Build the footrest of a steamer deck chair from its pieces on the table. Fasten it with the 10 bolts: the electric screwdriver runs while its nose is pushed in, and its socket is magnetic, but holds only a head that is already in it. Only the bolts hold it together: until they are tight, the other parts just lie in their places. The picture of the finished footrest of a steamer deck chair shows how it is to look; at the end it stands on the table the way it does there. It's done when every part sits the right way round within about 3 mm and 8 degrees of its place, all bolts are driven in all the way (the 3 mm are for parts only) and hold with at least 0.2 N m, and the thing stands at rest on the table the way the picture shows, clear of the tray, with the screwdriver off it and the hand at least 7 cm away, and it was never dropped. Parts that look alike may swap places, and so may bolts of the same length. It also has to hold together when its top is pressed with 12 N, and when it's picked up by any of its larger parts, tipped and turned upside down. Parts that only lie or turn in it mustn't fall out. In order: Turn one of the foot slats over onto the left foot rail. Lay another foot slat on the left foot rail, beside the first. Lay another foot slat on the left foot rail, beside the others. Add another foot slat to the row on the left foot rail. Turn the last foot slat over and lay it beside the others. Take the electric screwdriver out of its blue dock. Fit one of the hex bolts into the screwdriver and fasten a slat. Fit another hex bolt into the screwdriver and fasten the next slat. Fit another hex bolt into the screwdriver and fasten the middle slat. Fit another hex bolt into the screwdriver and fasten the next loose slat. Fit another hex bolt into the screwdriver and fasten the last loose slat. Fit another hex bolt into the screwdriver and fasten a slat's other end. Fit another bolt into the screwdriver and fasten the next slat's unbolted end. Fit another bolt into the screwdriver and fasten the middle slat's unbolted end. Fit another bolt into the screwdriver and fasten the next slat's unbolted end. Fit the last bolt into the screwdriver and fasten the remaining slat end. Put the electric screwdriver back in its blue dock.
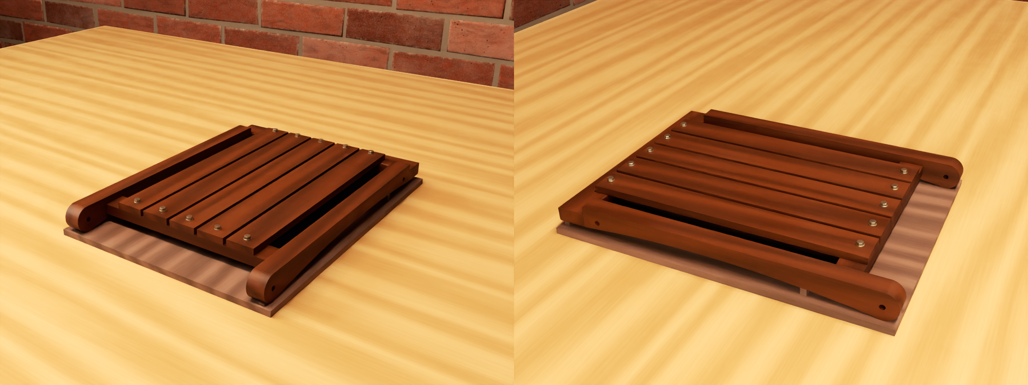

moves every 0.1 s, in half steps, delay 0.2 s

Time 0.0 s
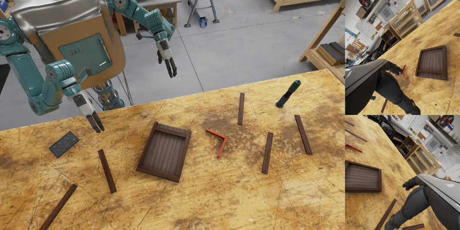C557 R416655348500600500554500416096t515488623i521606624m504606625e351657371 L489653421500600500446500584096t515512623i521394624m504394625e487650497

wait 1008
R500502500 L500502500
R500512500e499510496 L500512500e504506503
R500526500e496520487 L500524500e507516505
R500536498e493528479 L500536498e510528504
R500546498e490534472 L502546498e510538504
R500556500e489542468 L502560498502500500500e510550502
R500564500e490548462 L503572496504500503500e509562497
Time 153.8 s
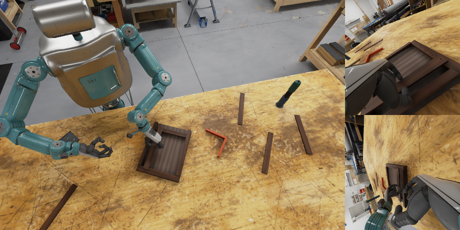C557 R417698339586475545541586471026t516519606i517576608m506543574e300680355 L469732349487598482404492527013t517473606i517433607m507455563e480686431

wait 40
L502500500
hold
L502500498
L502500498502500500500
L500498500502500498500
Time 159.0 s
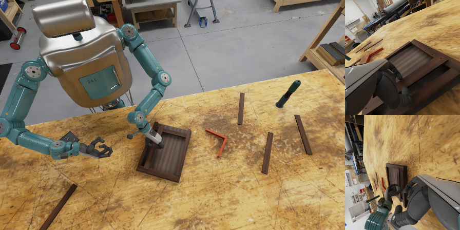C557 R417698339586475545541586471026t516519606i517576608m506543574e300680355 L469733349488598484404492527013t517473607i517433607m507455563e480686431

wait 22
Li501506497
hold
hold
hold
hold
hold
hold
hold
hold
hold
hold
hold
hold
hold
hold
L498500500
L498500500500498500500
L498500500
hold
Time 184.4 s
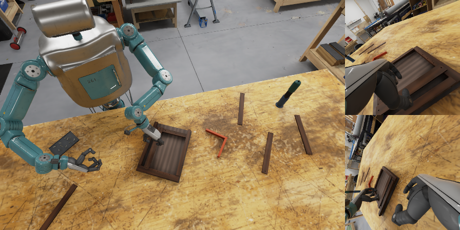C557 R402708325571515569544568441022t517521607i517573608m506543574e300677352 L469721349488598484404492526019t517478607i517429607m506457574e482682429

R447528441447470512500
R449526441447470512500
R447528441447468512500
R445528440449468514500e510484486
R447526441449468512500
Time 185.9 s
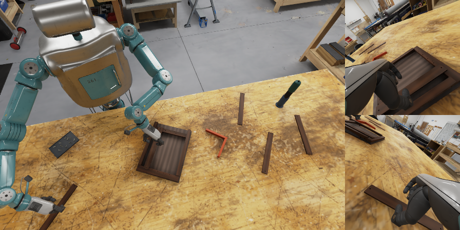C557 R357733275508598517589501454023t517521607i517573608m506543575e315672343 L469721349488598484404493526019t517478607i517429607m506457574e482682429

R497516493
R500510498
hold
hold
hold
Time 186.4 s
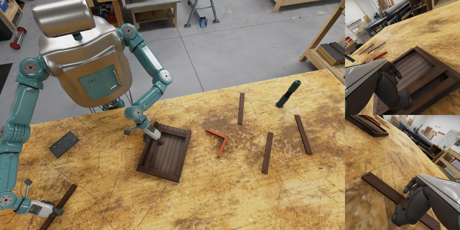C557 R355737273507599513590499457023t517521607i517573608m506543575e319672342 L469721349488598484404492526019t517478607i517429607m506457574e482682429

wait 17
R500502498
R501506496
R501508496
R500508498
R500508500
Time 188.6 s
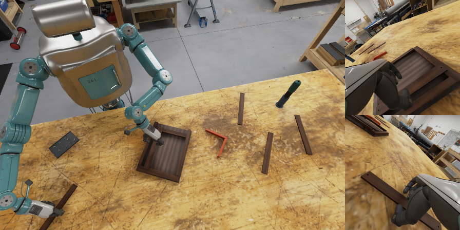C557 R355738273507599513590500457023t517521607i517573608m506543575e321672341 L469721349488598484404492526019t517478607i517429607m506457574e482682429

R500506500
R500504498
R500504498
R500506500
R500506500
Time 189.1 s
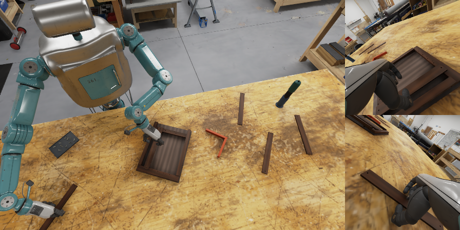C557 R355740272507599513590499457023t517520607i517573608m506543575e324671341 L469721349488598484404492526019t517478607i517429607m506457574e482682429

R500500500
hold
hold
hold
hold
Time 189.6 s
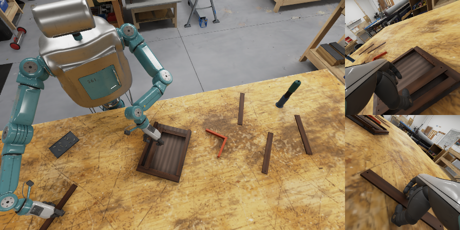C557 R355740272507599513590500457022t517521607i517573608m506543575e324671341 L469721349488598484404492526019t517478607i517429607m506457574e482682429

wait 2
R502500500t500499500
R502498500t500501500i500499500
Rt500507500i500494500
Rt501511500i501489500
Rt500501499i500499499m500500499
Rt500499499i500501499m500500497
Rt500500499i500501499
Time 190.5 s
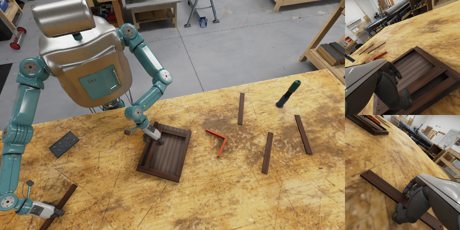C557 R355740272507599513590500457013t517527607i517566608m506543575e323672341 L469721349488598484404492526019t517478607i517429607m506457574e482682429

Rt500501500m500500497
hold
Ri500499500
hold
Rt500501500
hold
Ri500499500
Rt500502500i500498500
Rt501504499i501496499m500500499
R500498500t501506498i501495498m500500497
R500488500
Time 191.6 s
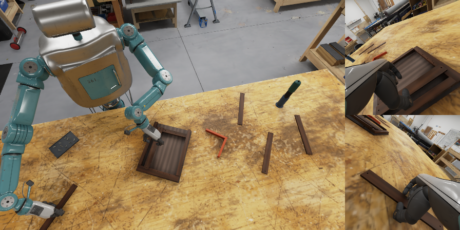C557 R355740272507599513590500457013t517527606i517566607m507543570e323672341 L469721349488598484404492526019t517478607i517429607m506457574e482682429

R500476500t501507498i501494498m500500497
R498468500m500500497
R500466500m500500497
R500476500
R500490502m500501498
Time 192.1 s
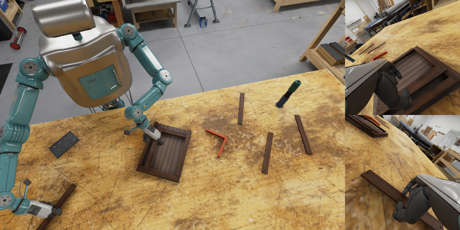C557 R355733272507599513590500457013t518527607i518566607m507543565e318671342 L469721349488598484404492526019t517478607i517429607m506457574e482682429

hold
Rm500501499
Rm500501499
hold
Rt500506497
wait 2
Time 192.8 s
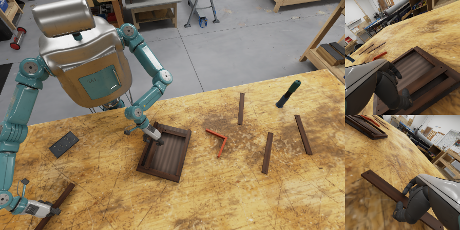C557 R355732272507599513590500457013t518527607i518566607m507545563e317671342 L469721349488598484404492526019t517478607i517429607m506457574e482682429

hold
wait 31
R500496500500502500500
R500492500500504500500
R498482500500510500500
R494468499498520500500
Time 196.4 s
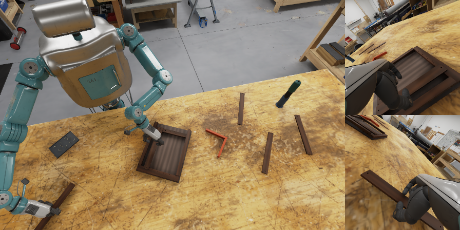C557 R355732273507599513590500456014t518527606i518567607m507545563e315671342 L469721349488598484404492526019t517478607i517429607m506457574e482682429

R494460501496526499500
R495458503498528500500
R497464504498526500500
R497474504498518500500
R497486504500510498500
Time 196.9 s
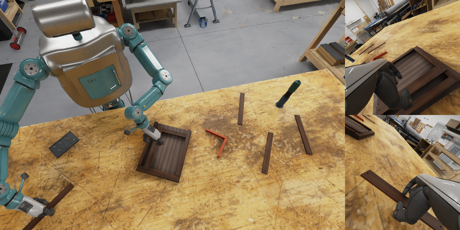C557 R354722273509599509578499438014t518527606i518567607m507545563e302669347 L469721349488598484404492526019t517478607i517429607m506457574e482682429

R500494502
hold
hold
hold
hold
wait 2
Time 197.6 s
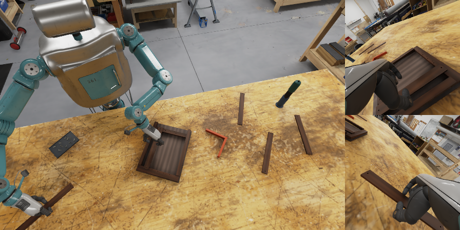C557 R354720273510599509575498434014t518527606i518567607m507545563e300668348 L469721349488598484404492526019t517478607i517429607m506457574e482682429

hold
hold
Rt499506498
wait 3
Rt501506498
hold
B498506500
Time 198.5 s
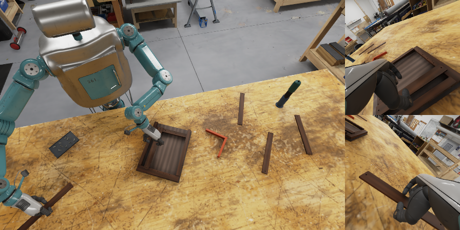C557 R354720273510599509575498434013t516527606i518567607m507545563e300668348 L469721349488598484404492526019t517478607i517429607m506457574e482682429

B494519500
R502496502 B491533500
R503494505498502502500 B489540500
B490536499
B493523499
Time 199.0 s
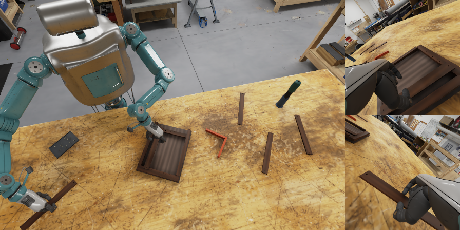C557 R361720281510599509575498434013t517527607i518566607m507545563e308668357 L475721356488598484404493526019t517478607i517429607m506457574e490682438

B498509500
B502506500
B504512500
R504498501 B505522500
B506531500
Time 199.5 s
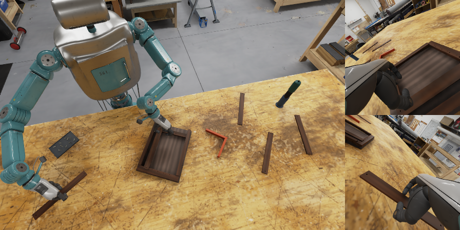C557 R367721288510599508575498433013t517527607i518566607m507545563e314668363 L482721363488598484404493527019t517478607i517429607m506457574e497682444

B507538500
B508544500
B510551500
B511556500
B511560500
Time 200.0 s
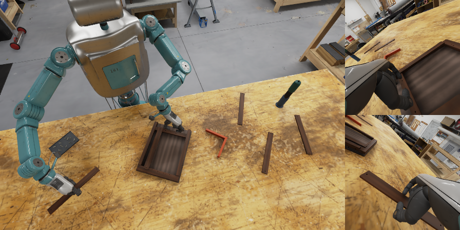C557 R386720295510599508575498433013t517527607i518566607m507545563e335668371 L501721370488598484404493526019t517478607i517429607m506457574e517682452

B512563500
B513566500
B514568500
B514569500
B513569500
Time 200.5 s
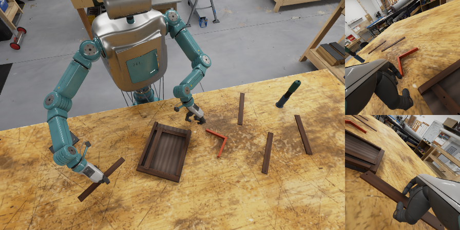C557 R419720308510599508575498433013t517527607i518566607m507545563e368668384 L534721383488598484404493526019t517478607i517429607m506457574e550682465

B513568500
B513565500
B512562500
B511558500
B510554500
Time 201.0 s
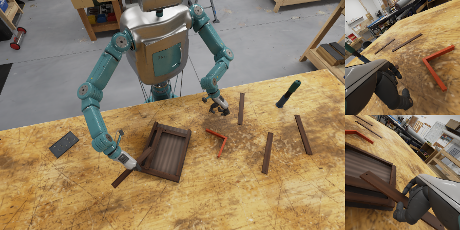C557 R454720322510599508575498433013t517527607i518566607m507545563e403668398 L569721397488598484404492526019t517478607i517429607m506457574e585682479

B509548500
B508542500
B507535500
B506528500
B504520500
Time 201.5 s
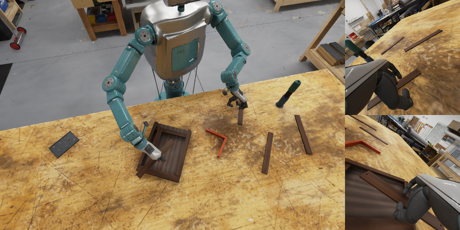C557 R480720332510599508575498433013t517527607i518566607m507545563e427668407 L595721407488598484404492526019t517478607i517429607m506457574e609682488

B502512500
hold
R498500500
hold
hold
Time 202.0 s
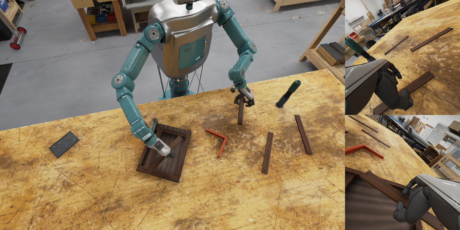C557 R487720335510599508575498433013t517527607i518566607m507545563e432668410 L602721410488598484404492527019t517478607i517429607m506457574e614682490

hold
Rt501506498
hold
hold
hold
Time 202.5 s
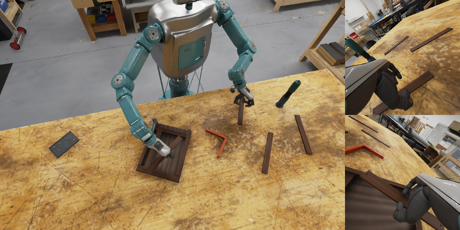C557 R487720335510599508575498433013t517527607i518566607m507545563e432668410 L601721410488598484404492526019t517478607i517429607m506457574e614682490

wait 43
R500496498498504498500
R503492494497512495500
R504488488491522492500
R507486485488532488500
R507484481485544483500
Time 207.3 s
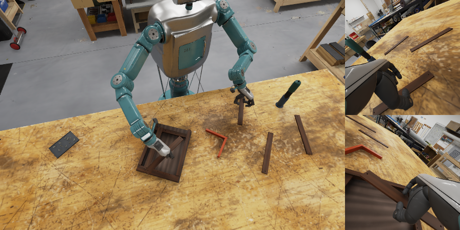C557 R487719334512599506570495429014t517527607i518566607m507545563e430668411 L602721410488598484404492526019t517478607i517429607m506457574e614682490

R508484479483550481500
R509486481483552479500
R511488484485554479500
R510490486489554478500
R506490487491554478500
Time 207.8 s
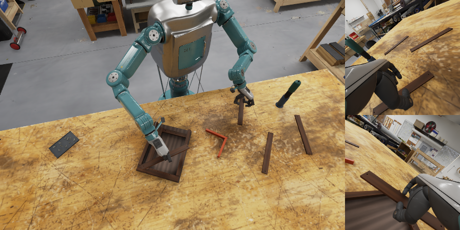C557 R489715328525595484533476409013t517527607i518566607m507545563e425669415 L601721410488598484404492526019t517478607i517429607m506457574e614682490

R502492488493556479500
R500492490495556479500
R499496494499558480500
R498498498501558480500
R498500502503558480500
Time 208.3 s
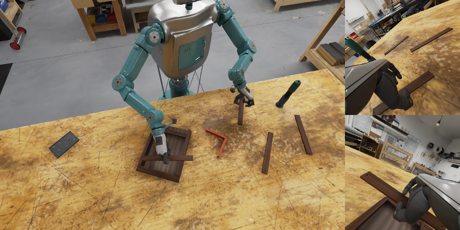C557 R491713324530588464481469407013t517527607i518566607m507545563e432682418 L602721410488598484404492526019t517478607i517429607m506457574e614682490

R495500505507558483500
R492504509511558484500
R490506513512558486500e561516488
R489508516514556488500
R487508520517556493500
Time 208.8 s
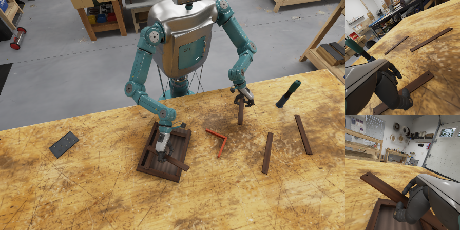C557 R489713325524586454432481429013t517527607i518566607m507545563e447691418 L602721410488598484404493526019t517478607i517429607m506457574e614682490

R484510524519558495500
R483514528519556497500
R481516529520554499500
R479516531520552503500
R481514531519548505500
